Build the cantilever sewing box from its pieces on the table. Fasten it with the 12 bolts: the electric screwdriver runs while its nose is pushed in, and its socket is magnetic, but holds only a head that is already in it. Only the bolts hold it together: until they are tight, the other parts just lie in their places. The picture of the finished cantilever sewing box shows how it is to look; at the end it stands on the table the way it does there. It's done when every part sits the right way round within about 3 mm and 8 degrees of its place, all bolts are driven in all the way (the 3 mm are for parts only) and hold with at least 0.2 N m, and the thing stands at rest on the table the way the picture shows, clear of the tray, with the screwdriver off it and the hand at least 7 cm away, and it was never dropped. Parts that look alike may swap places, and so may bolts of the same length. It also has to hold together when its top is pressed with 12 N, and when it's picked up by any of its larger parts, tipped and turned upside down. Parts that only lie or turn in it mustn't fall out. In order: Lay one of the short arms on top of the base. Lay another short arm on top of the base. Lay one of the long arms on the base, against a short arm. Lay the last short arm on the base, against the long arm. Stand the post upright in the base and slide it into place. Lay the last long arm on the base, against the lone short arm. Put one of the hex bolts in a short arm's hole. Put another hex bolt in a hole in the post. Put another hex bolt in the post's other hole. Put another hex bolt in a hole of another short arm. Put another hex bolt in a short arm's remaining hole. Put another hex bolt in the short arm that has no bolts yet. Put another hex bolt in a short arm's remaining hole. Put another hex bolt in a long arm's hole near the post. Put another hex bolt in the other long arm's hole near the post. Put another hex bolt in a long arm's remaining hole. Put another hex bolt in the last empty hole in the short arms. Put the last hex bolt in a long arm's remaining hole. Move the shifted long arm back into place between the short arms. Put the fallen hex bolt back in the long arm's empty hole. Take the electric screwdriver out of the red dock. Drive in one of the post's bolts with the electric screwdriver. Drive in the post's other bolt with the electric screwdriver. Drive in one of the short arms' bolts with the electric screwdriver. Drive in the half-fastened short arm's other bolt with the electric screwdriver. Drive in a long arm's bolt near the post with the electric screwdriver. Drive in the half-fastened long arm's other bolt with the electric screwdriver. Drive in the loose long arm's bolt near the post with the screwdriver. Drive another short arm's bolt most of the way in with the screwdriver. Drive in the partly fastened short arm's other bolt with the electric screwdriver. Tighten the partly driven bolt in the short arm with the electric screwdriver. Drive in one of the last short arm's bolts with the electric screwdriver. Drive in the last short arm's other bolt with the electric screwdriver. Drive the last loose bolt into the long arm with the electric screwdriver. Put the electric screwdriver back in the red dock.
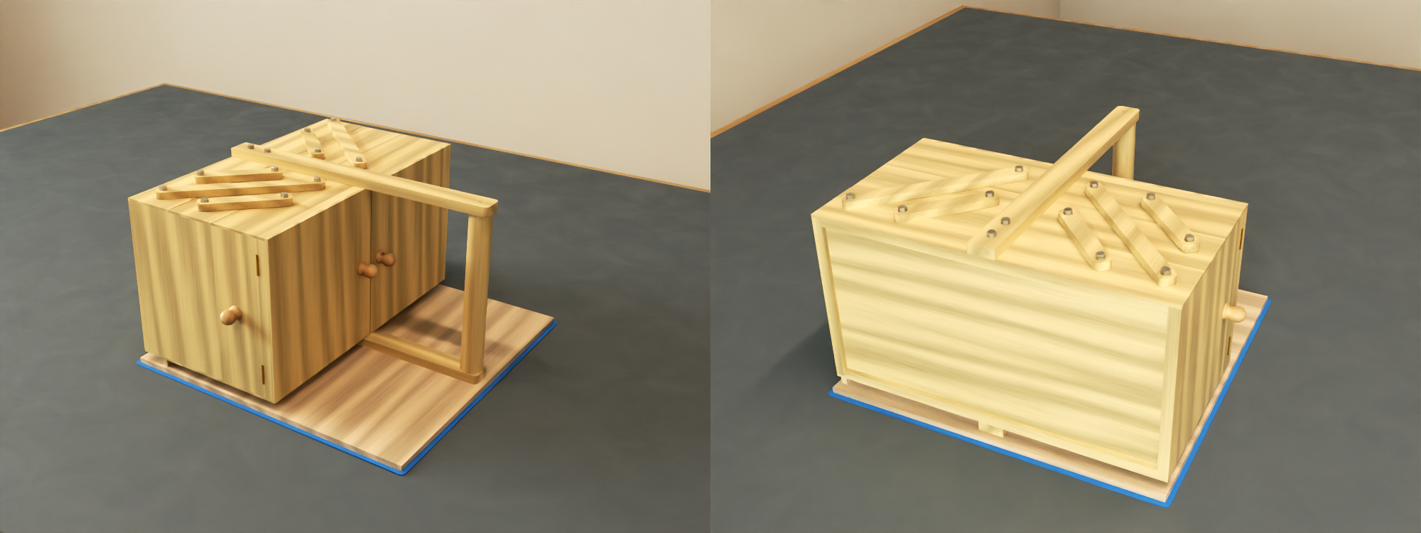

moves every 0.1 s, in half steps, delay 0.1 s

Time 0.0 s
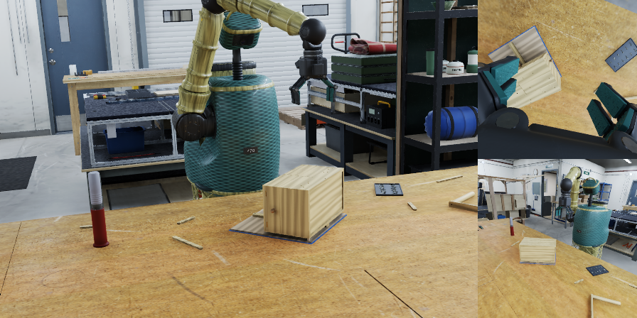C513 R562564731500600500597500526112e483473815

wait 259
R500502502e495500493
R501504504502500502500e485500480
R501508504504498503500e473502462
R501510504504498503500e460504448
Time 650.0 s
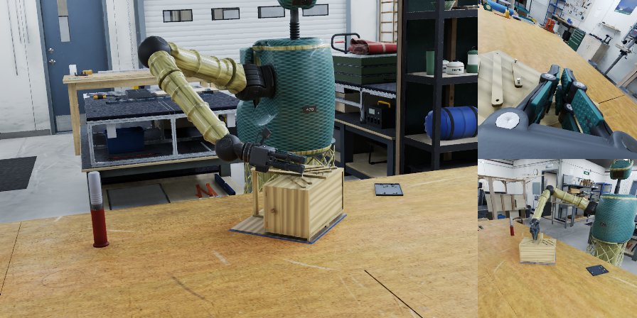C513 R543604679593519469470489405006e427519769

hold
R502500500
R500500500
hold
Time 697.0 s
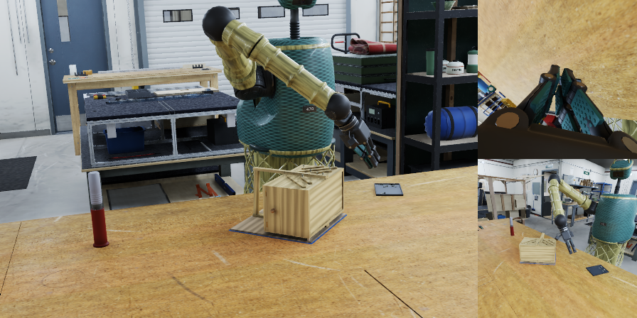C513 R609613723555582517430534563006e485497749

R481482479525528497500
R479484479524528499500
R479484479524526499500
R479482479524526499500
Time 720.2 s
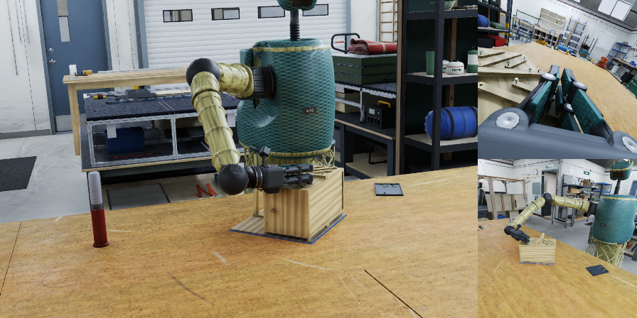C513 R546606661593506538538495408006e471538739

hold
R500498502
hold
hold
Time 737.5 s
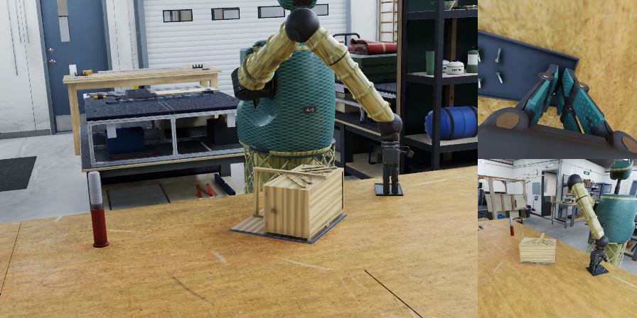C513 R634649758499599489481489402011e556501754

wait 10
R500494500
R500490500500498498505
R500484502503492494500
R500482502507484493509
R500482502509478491500
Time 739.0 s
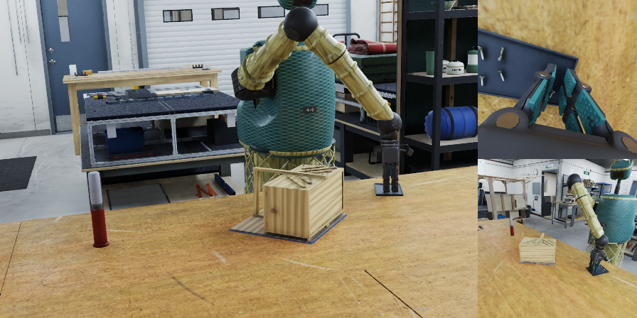C513 R634647758501599489483490402016e554500753

R498486502512474487500
R500490502512476487503
R498492502509482491500
hold
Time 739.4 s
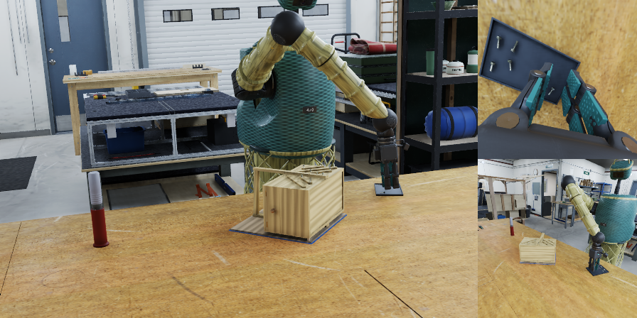C513 R634644758510599498500498400027e542504747

hold
hold
hold
hold
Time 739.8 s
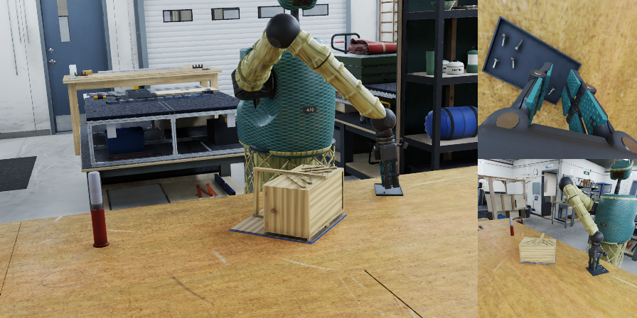C513 R634644758512599500504500400027e539505746

hold
R500500500500498500500
hold
hold
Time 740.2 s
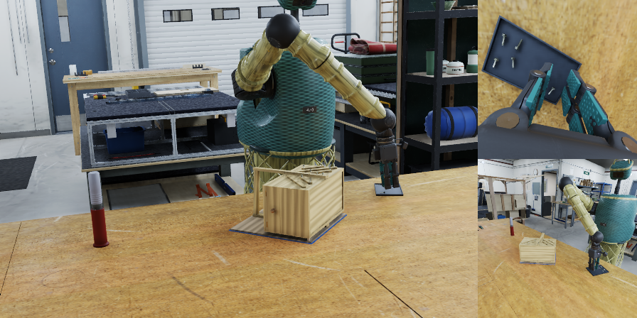C513 R633644758512599500504500400027e539505746

hold
hold
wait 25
R500500500500502500500
R500500500500506500500
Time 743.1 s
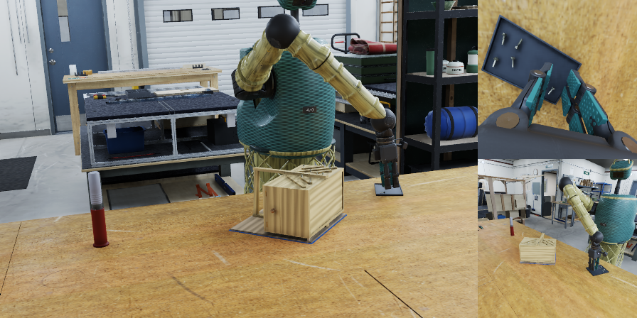C513 R633644758512599500504500400027e539505746

R500502498500512500490
R500506498500518500500
R500508498500522500483e510498503
R500508498500522500500
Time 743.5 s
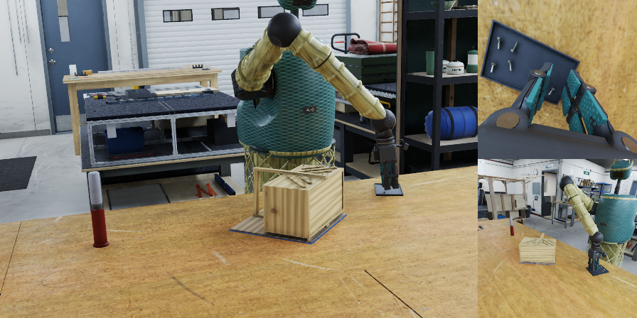C513 R633645758512599499494500400027e540504747

R498510498500520500500
R498510498500514500500
R500510500
R500510500
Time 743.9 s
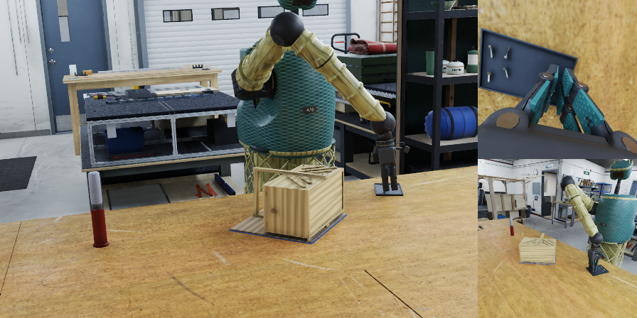C513 R633647757512599498482500402010e542504748

R500510500
hold
R502504502
R502504502
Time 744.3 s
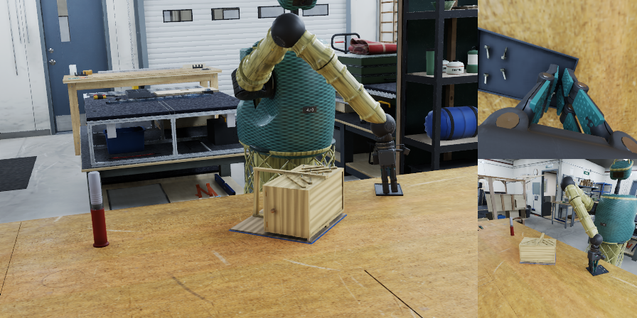C513 R633648757512599498482500402010e543505747

R500504500
R500504498
R500502500500500500490
hold
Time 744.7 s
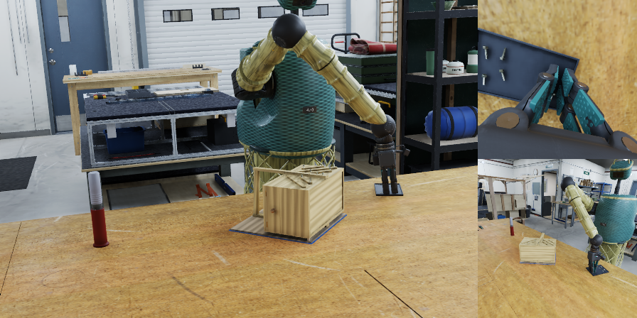C513 R633649757512599498482500402010e544505747

R500500500
hold
hold
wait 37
R500496500
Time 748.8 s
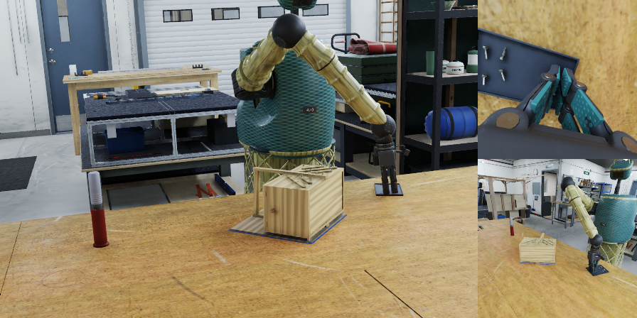C513 R633649757512599498482500402006e544505747

R500492500
R496484499498500498500
R489476494499500496500
R479464487497502494500
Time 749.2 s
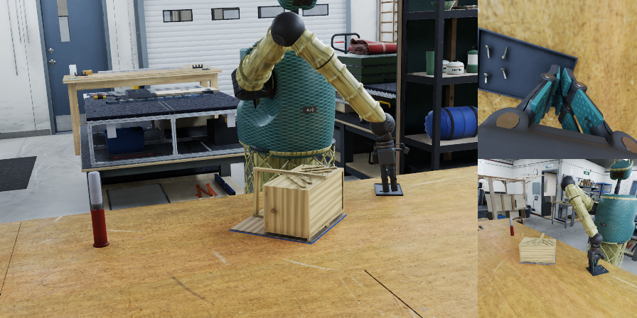C513 R633647757513599497482500402006e543504748

R469456476495502489500
R458452470494502485500
R444450462490504483500e418450513
R439448458490504481500
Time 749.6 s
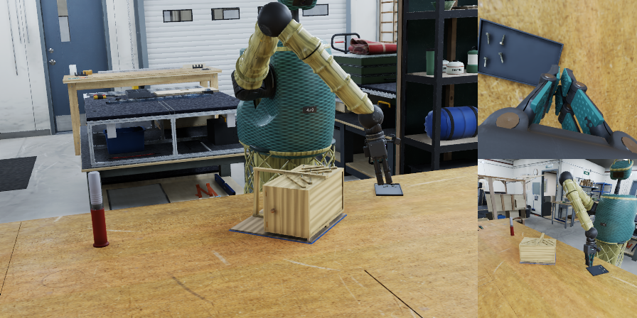C513 R625638752522597493480497402006e532495750

R438450453491504479500
R438452451489504478500e399468515
R439452456489504478500
R439450458491504479500e372500505
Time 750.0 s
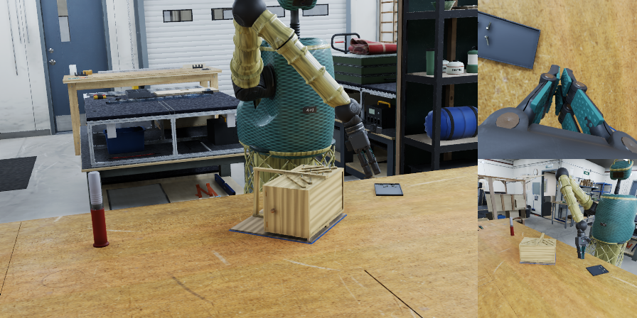C513 R612627742537592484476493403006e512487753

R437450457491504479500
R438448453489504478500
R441448456489504478500
R445446456489504478500e362538524
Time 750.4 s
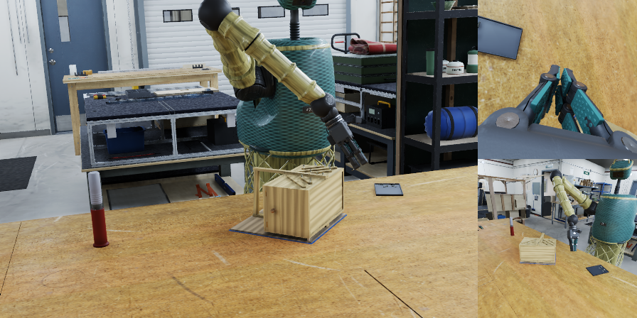C513 R598616732550583476472490404006e483488755

R443446458491504479500
R437448457491504477500
R433448459489504476500
R431458457489504476500
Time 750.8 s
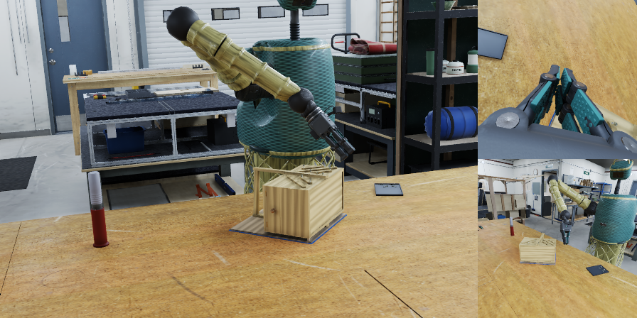C513 R585604723562572469468488406006e455495762

R430470452489502474500
R428482448489502474500
R426490448489504474500
R426494450490504472500
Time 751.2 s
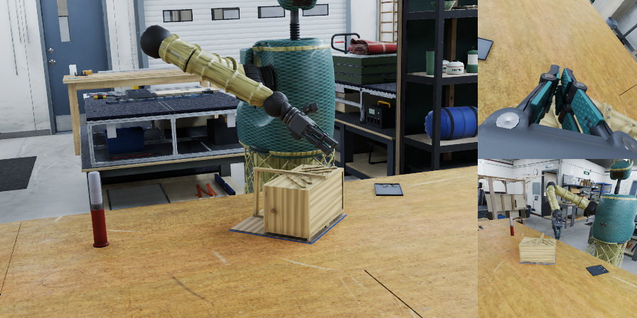C513 R570598713574557463463487408006e430510772

R426494450490502472500
R426494450490502472500
R428494450490504472500
R430494450488504472500
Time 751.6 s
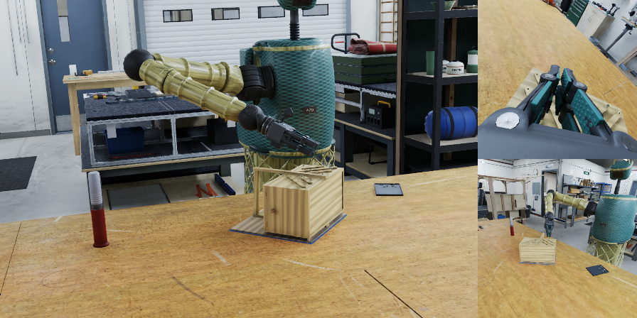C513 R554597702582538458459488410006e411530782

R432498451489502474500
R439502456491502477500
R450504463490502481500
R461504473492502485500
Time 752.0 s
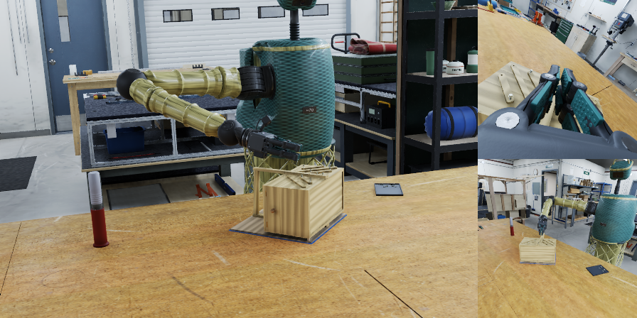C513 R540597692587520454455489411006e402547790

R472506482495502489500
R487506490499500494500
R497506496
hold
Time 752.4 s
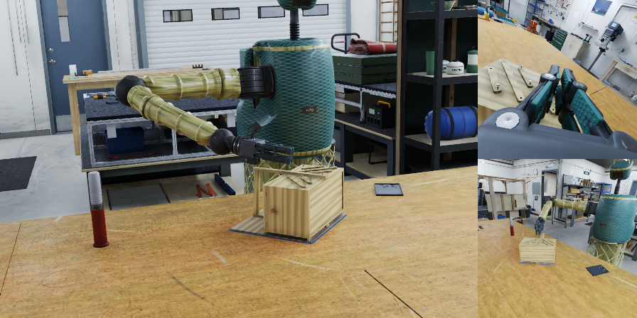C513 R535599689588513453454490412006e400554793

hold
hold
R502500500
hold
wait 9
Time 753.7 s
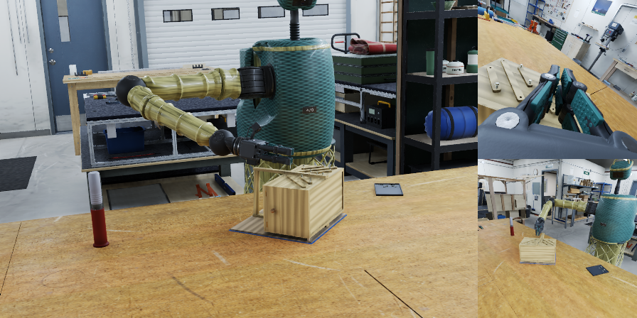C513 R535599689588513453454490412006e400554793

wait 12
R500500498
R499504494
R495508489
R494512487
R495516489
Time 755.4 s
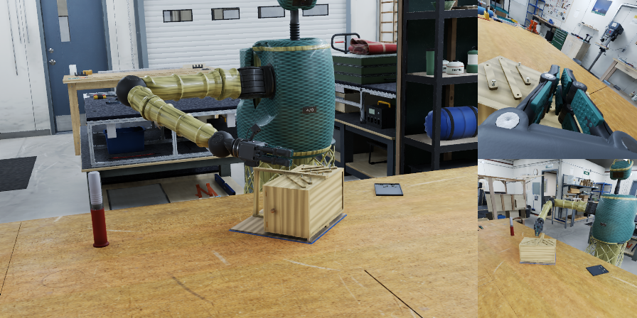C513 R534600687588513453455490412006e400554792

R499516494
R502510498
R502506500
hold
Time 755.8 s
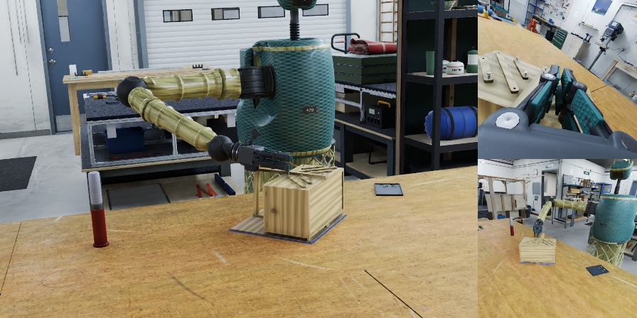C513 R534603686588513453455490412006e401555791

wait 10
R500502500
hold
R502502500
R502502502
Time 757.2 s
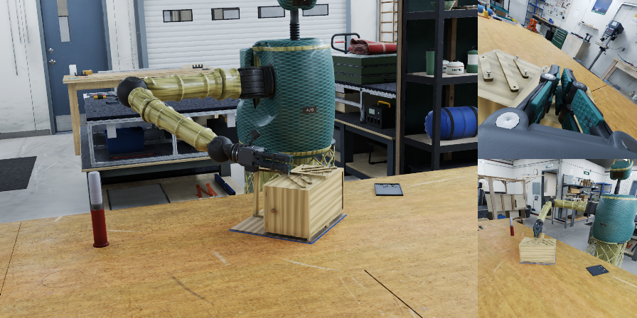C513 R533604685588513453454490412006e401555790

R502502502
hold
R502502500
hold
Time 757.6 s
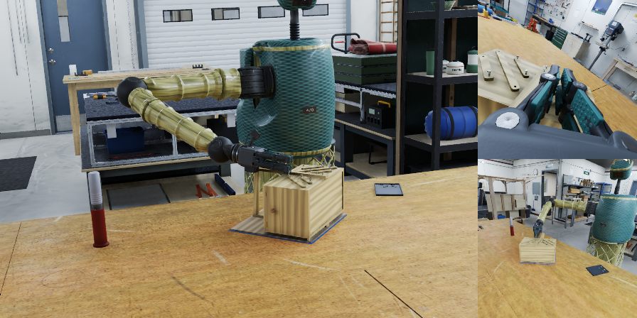C513 R533604686588513453454490412006e401555790

hold
hold
hold
Re505482495
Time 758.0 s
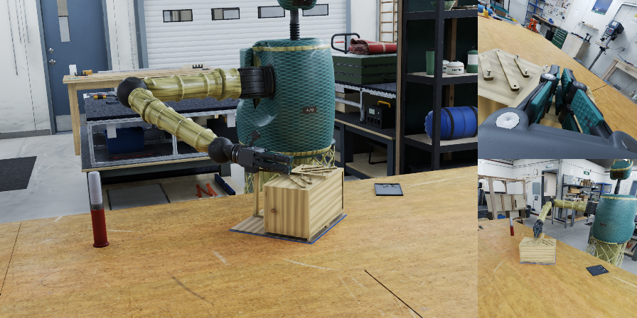C513 R534605686588513453454490412006e401555790

hold
hold
hold
R500500500
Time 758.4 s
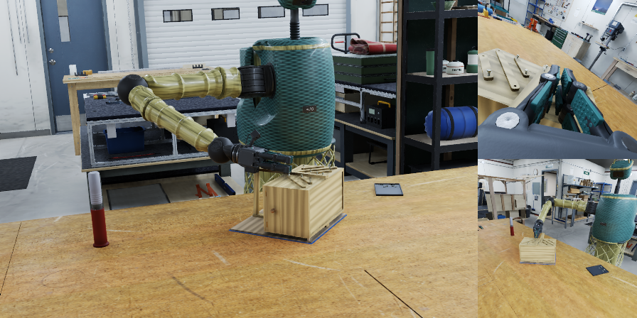C513 R534605686588513453454490412006e402553790

R500504500
R502506502
R502506502
R500506502
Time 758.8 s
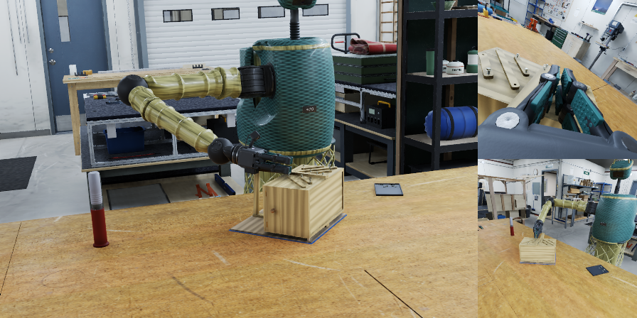C513 R534606686588513453454490412006e402553789

hold
R502502500500500500500
R500502500
R500500500
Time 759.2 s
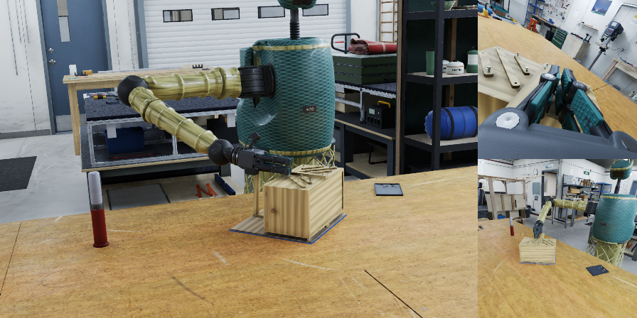C513 R533606686588512453454489412006e402554789

R498500500
hold
hold
R500500502500502500500
R502500502
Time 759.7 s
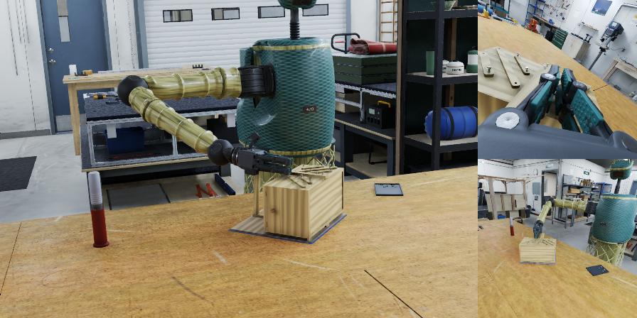C513 R533606686588512454455490411006e402554789

R504500503
hold
R504502501
hold
R502500500
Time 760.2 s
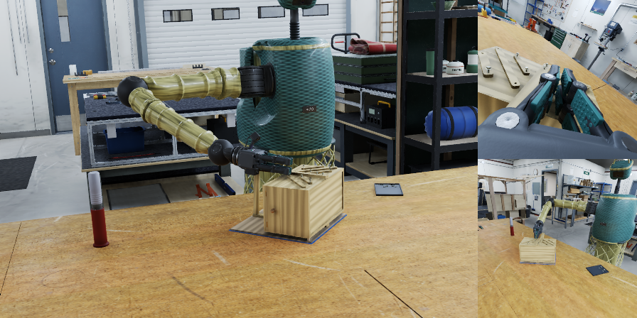C513 R533606686587512453454489412006e402554790

hold
R500502500
hold
R502500500
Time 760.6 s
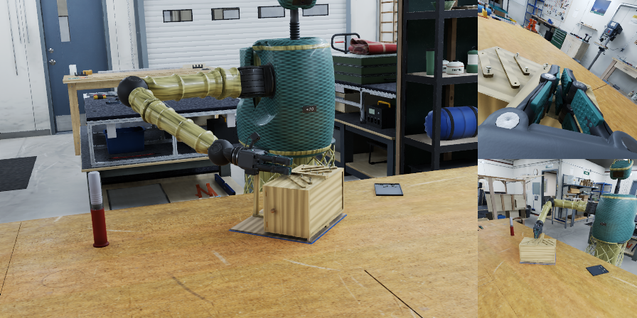C513 R533606686587512453454490412006e402554790

hold
hold
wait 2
Re519440480
hold
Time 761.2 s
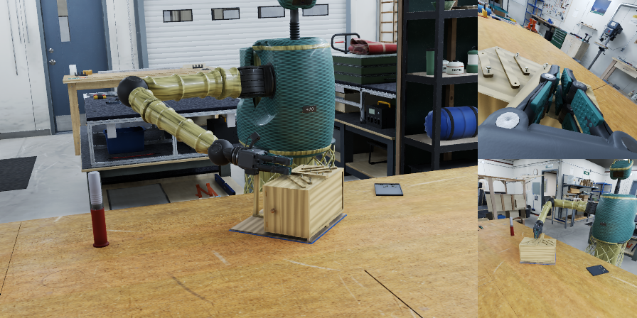C513 R533606686587512453454490412006e402554790

hold
hold
R500500498
hold
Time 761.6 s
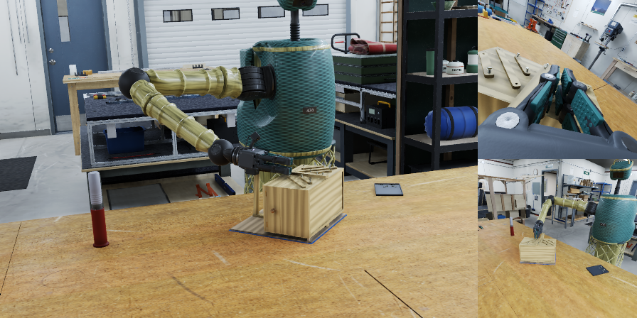C513 R534606686587512453454490412006e404547787

hold
hold
hold
hold
hold
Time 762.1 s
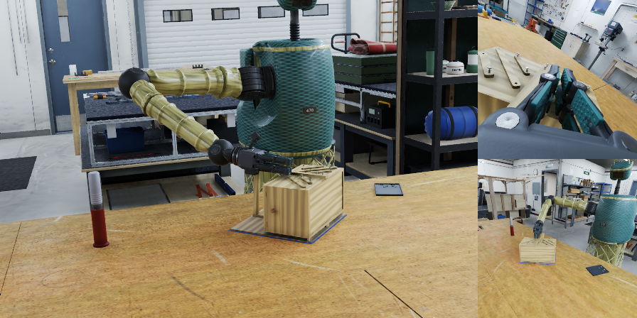C513 R533606686587512453454490412006e404547787

hold
hold
hold
hold
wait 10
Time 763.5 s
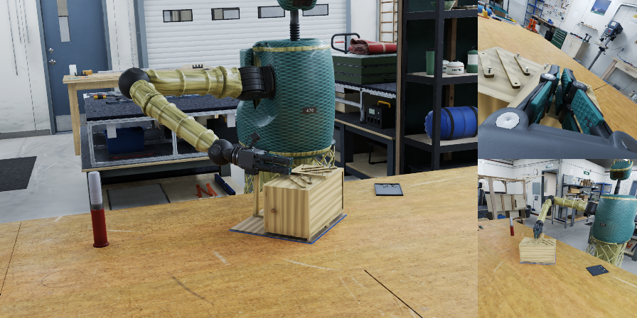C513 R533606686587512453454490412006e404547787

hold
hold
hold
hold
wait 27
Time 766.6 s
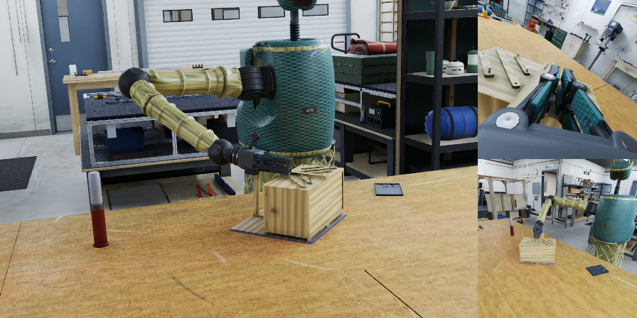C513 R533606686587512453454490412006e404547787

hold
hold
hold
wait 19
R500500500500500500514
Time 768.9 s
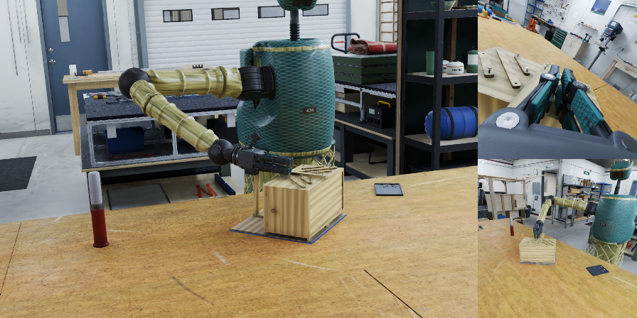C513 R533606686587512453454490412006e404547787

R500500500500500500507
R502500500
hold
hold
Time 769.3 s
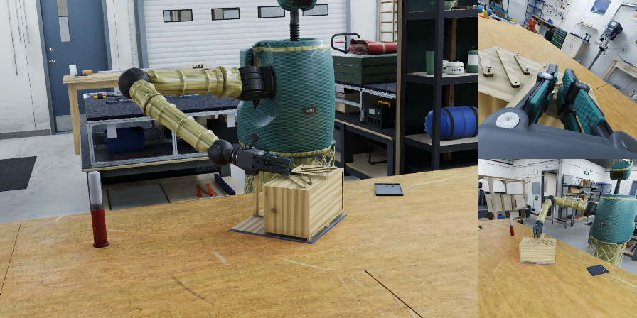C513 R533606686587512453454490412014e404547787

hold
hold
R502494502
R502490502
R509484507501498504500
